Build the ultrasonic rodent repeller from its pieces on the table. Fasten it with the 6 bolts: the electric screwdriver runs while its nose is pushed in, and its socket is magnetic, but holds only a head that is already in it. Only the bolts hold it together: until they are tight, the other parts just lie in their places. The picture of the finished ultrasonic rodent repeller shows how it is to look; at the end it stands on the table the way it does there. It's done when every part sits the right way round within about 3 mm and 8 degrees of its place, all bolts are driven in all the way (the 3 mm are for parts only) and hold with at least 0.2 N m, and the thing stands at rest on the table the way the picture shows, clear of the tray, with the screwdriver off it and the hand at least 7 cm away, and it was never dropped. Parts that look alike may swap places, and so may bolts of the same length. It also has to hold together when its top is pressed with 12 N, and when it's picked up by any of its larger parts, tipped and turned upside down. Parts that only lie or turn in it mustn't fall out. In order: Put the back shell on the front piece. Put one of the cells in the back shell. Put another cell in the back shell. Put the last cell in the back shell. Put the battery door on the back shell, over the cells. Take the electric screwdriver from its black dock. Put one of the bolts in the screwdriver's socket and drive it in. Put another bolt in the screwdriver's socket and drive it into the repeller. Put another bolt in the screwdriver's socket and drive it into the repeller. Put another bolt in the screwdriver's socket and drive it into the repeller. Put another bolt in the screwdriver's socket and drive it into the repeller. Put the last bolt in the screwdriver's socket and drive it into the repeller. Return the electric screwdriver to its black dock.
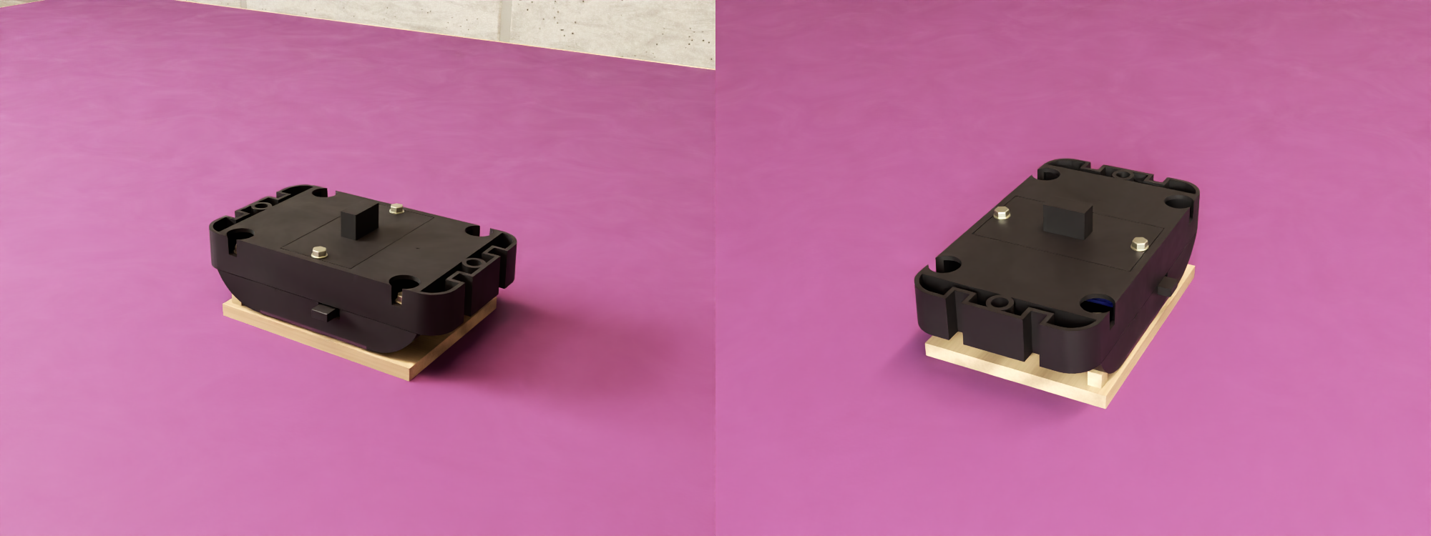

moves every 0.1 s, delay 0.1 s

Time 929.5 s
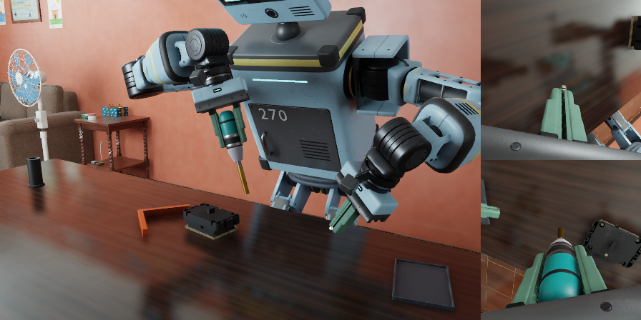C514 R498549476525594478405528512035e437518545 L546584448460583538469448580002e635530466

L467497516494525522500
L468497516493524523500
L468496515492523524500e486512496
L468496514491522525500
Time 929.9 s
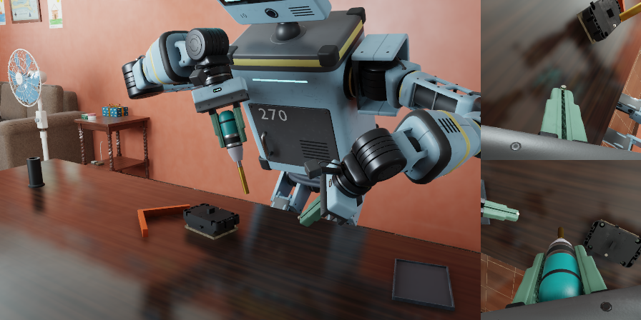C514 R498549476525594478405528512035e437518545 L532583455450572548518454587002e628536464

L467495515490521526500
L468495515490520526500
L472497513490518526500
L476499511489517525500
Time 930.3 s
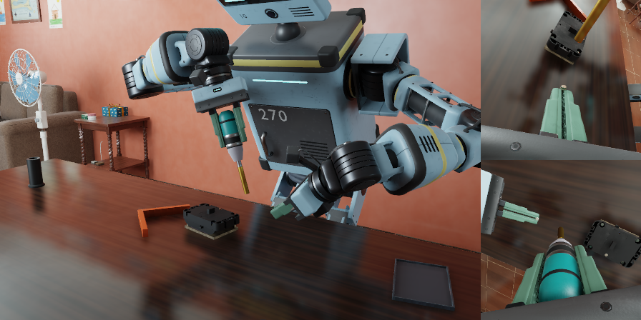C514 R498549476525594478405528512035e437518545 L518581461441558556557481580002e621542463

L479500512493511517500
L479500514497504507500
L483500513
L488501510
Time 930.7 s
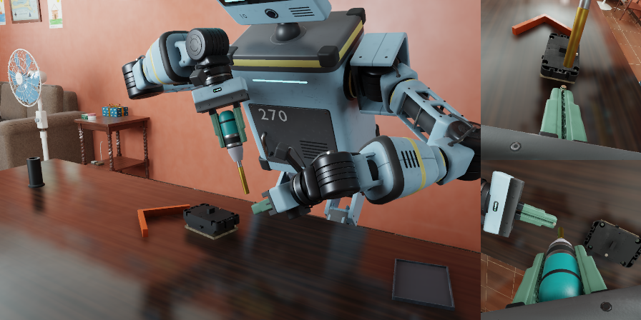C514 R498549476525594478405528512035e437518545 L509581467437550560569500572002e615549463

L494501505
hold
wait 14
R500500500
R500503499
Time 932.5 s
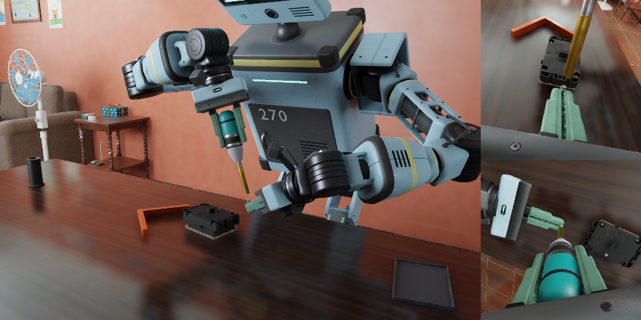C514 R498549476525594478405528512035e437518545 L507581468437550559569500572002e613549463

R501505499
R501505499
R501504499 L500499500
R500503500
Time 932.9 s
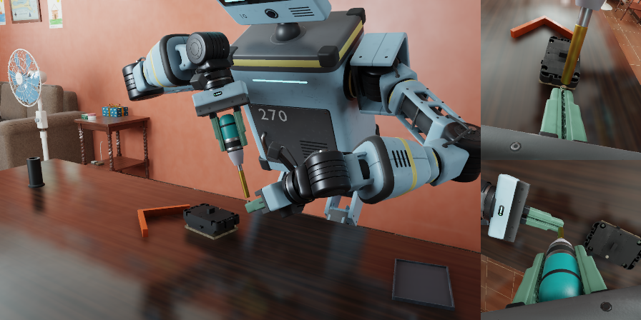C514 R499551476525594478405528512035e437519545 L507581468437550559569500572002e613549463

R500502500
R501502500
R501502500
R501502500
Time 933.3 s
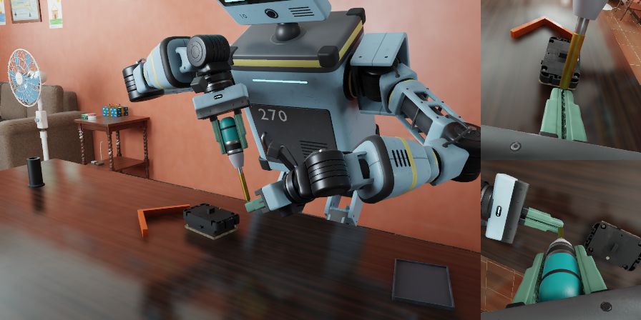C514 R499552475525594478405528512035e437520545 L507581468437551559569500572002e613549463

R500499500
hold
L500499500
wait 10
R500500500
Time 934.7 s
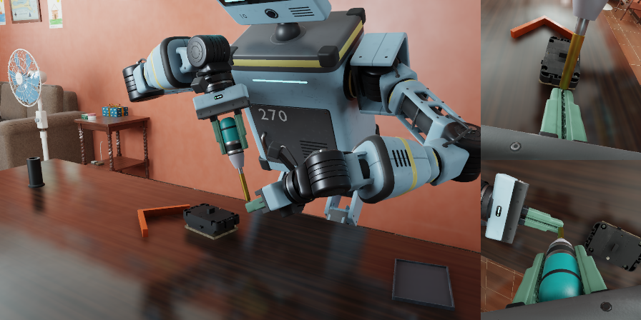C514 R499552475525594478405528512035e437520545 L507581468437551559569500572002e613549463

R500501500501504499500
R500501499505518496500
R500500500509532492500
R500500500511539490500
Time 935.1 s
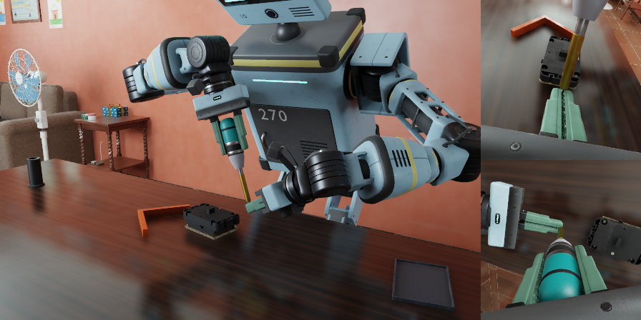C514 R499553475526594478410531530035e437520545 L507581468437551559569500573002e613549463

R500500500510540490500
R500500500511541490500
R500500500511541490500
R500500500510537491500
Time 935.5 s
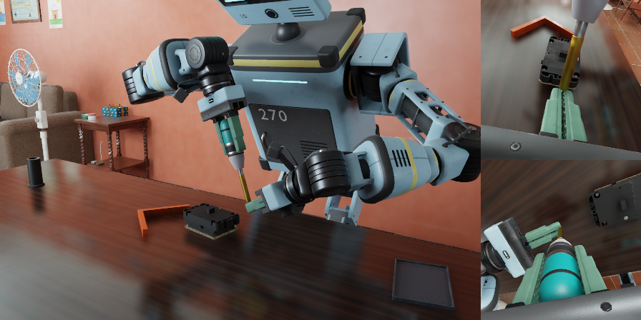C514 R499553475527594478449533579035e437521545 L507581468437551559569500572002e613549463

R500500500508530493500
R500501499504515497500
R500501499500500500500
R500501500
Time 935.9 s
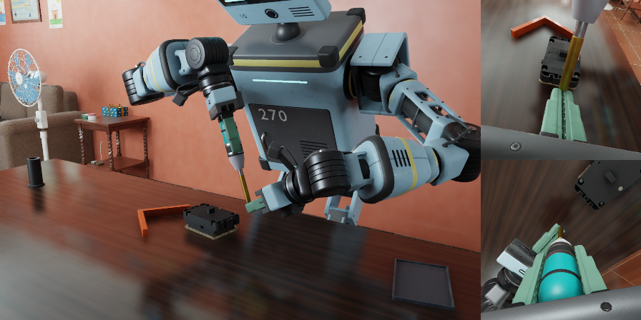C514 R499553475527594477481528594035e437522545 L507581468437551559569500573001e613549463

hold
hold
hold
hold
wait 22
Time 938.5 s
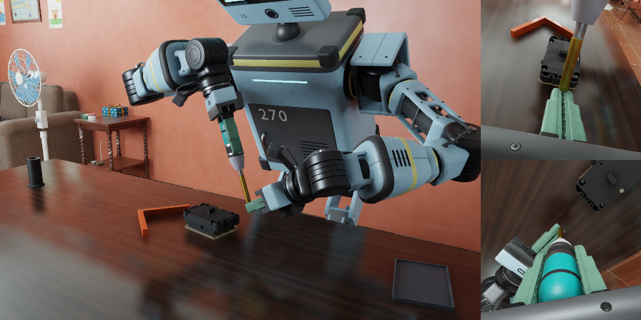C514 R499553475527594477478529593035e437522545 L507581468437551559569500573001e613549463

hold
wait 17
L500500500500500500514
L500500500500500500511
hold
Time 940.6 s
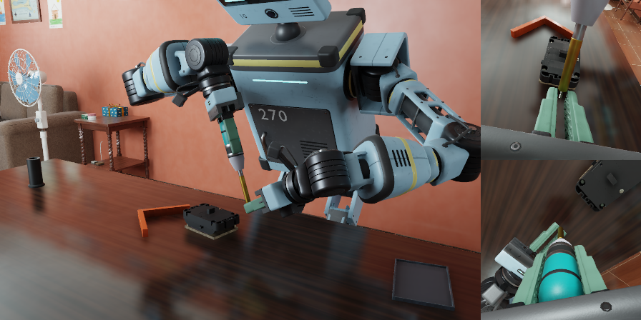C514 R499554475527594477478529593035e437522545 L507581468437551559569500573015e613549463

hold
R499497500500500501500 L500500501500500500540
R496490503502501503500 L500500501500500500540
R489485507506501506500 L500500500500500500540
R477488511510502509500 L501500500500500500540
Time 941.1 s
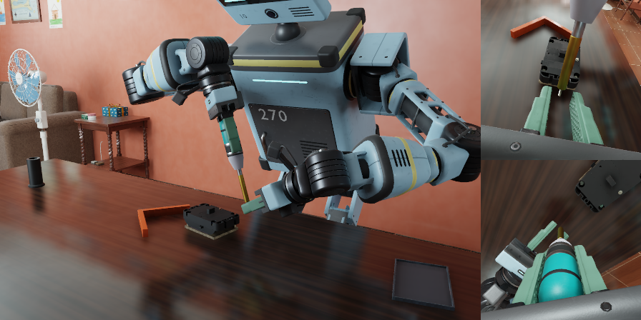C514 R498552476525594478478527594035e437521545 L506581469437551559569500573032e613549463

R467497514512503512500 L499501501500500500540
R461505514513504513500 L493503506500500500531
R463511512512503512500e496487504 L485506512
R475515508507502507500e495489505 L478510519
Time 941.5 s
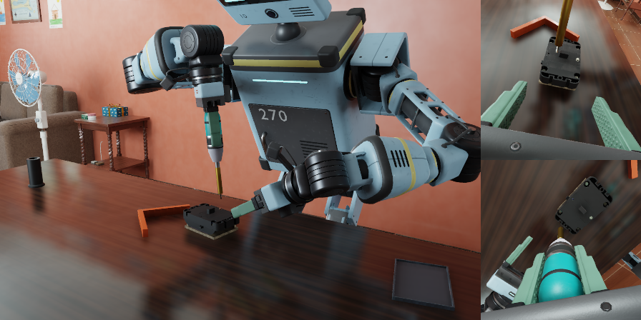C514 R486550481508599494479507598035e437514545 L505581469437551559569500573089e612550463

R488515504 L473512523
R496512502 L473515525500499501500
R499511501 L476520524
L481517518
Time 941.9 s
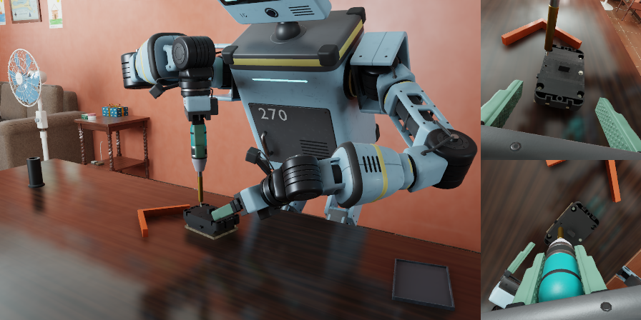C514 R479557484502600500481500598035e435513547 L495587479437550559569500573092e605554464

L487514512
L492510508
L495506505
hold
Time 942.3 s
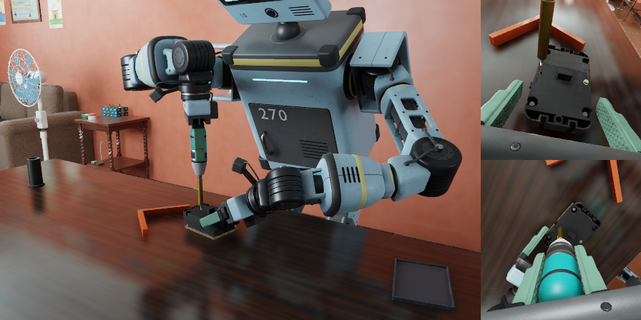C514 R479558484502600500481500598035e435514547 L489593485437550559569500573092e599558465

hold
L500500500500500500460
L500500500500500500460
L500500500500500500460
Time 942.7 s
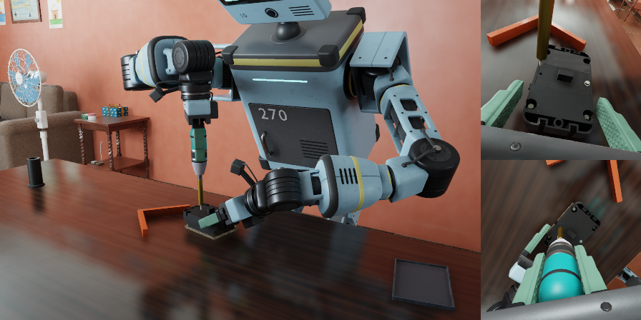C514 R479558484502600500481500598035e435514547 L488593485437550559568500573084e599558466

L500500499500500500460
L500500500500500500490
L500500500500500500490
L500500500500500500490
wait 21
R500500500
R500502500
R499504501
